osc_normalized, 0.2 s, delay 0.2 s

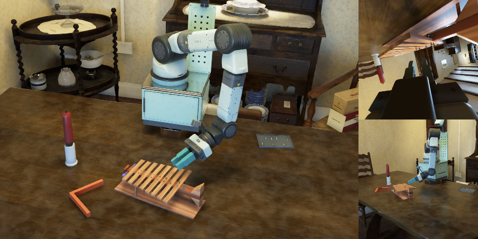R 408 97 111, 64 -64 -41, 73 69 6, 21. Camera 1684 339 1072, -84 -16 -51, -21 98 4

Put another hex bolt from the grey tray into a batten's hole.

[-0.203, 0.203, 0.034, 0.154, 0.092, -0.305, 0.41]
